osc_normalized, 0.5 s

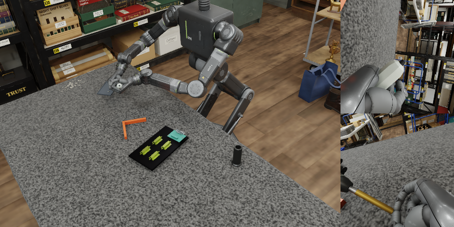R 505 -215 71, 20 73 -65, 95 -31 -7, 0, tips 19 39 106, 21 51 108, 6 45 63, -11 43 56, -22 42 51. L 594 -127 219, 71 -57 42, -69 -43 58, 0, tips 34 -65 102, 20 -41 64, 6 -39 65, -10 -35 61, -22 -33 58. Base. Camera 1222 1295 1155, -46 -64 -61, -78 62 -5

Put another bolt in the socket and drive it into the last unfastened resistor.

[-0.014, -0.027, -0.026, 0.000, 0.000, 0.000, 1.00, -0.001, -0.015, 0.007, -0.004, 0.018, 0.012, 0.000, -0.007, 0.010, 0.001, -0.008, 0.015, 0.004, -0.006, 0.014, 0.000, 0.000, 0.000, 0.000, 0.000, 0.000, 1.00, 0.000, 0.000, 0.000, 0.000, 0.000, 0.000, 0.000, 0.000, 0.000, 0.000, 0.000, 0.000, 0.000, 0.000, 0.000, 0.000, 0.000, 0.000]
